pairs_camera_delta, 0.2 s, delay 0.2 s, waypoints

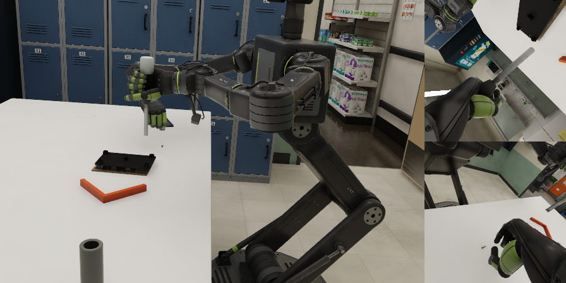R -192 -40 1493, 3 93 37, 56 29 -77, 0, tips 18 36 106, 18 59 108, 7 43 74, -10 41 66, -21 39 60. L -236 -133 1106, -85 16 -51, 53 17 -83, 0, tips 35 -65 102, 20 -38 68, 5 -37 68, -9 -32 65, -22 -30 63. Base. Camera 507, 7 -95 -31

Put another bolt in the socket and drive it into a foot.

R: position x=+3 y=+11 z=-3 rotation rx=+2.8 ry=-22.0 rz=-8.2 grip=+1 thumb thumb_x=+0 thumb_y=+0 thumb_z=+0 index index_x=+1 index_y=-2 index_z=+0 middle middle_x=+0 middle_y=+0 middle_z=+0 ring ring_x=+0 ring_y=+0 ring_z=+0 little little_x=+0 little_y=+0 little_z=+0 | L: position x=+1 y=-1 z=+0 rotation rx=+0.0 ry=-0.4 rz=-0.6 thumb thumb_x=-2 thumb_y=-4 thumb_z=-2 index index_x=+1 index_y=-8 index_z=-12 middle middle_x=+1 middle_y=-6 middle_z=-12 ring ring_x=-1 ring_y=-11 ring_z=-13 little little_x=-2 little_y=-11 little_z=-14 | base forward=+0 left=+0 turn_left=+0.0
